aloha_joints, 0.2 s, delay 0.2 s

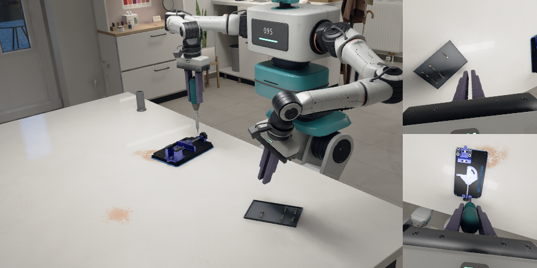R joints 96 43 -90 119 -84 92 61, 379 -153 182, 0 0 -100, 26 -97 0, 35. L joints 55 68 -59 91 -83 82 23, 454 350 83, 1 -34 -94, 8 -94 34, 9. Torso joints 343. Base. Camera 1173 1240 703, -46 -80 -38, -85 52 -6
[0.955, 1.184, -1.023, 1.586, -1.457, 1.423, 0.393, 0.07, 1.677, 0.754, -1.575, 2.078, -1.466, 1.600, 1.065, 0.28, 0.343, 0.000, 0.000, 0.000]

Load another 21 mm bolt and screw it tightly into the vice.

[0.995, 1.182, -1.091, 1.578, -1.733, 1.494, 0.883, 0.07, 1.678, 0.755, -1.574, 2.078, -1.465, 1.601, 1.065, 0.20, 0.343, 0.000, 0.000, 0.000]
